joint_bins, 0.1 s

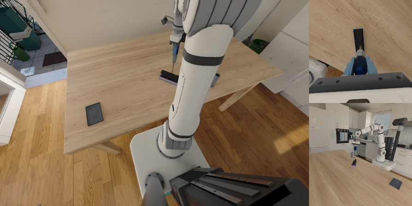R joints 24 11 102 -2 65 -64, 495 -199 1009, 3 -5 -100, 66 -75 5, 29. Torso joints 385. Base. Camera -13 126 1401, 48 -18 -86, -35 -94 0

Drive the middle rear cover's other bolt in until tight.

132 133 122 129 131 124 0 128 128 128 128
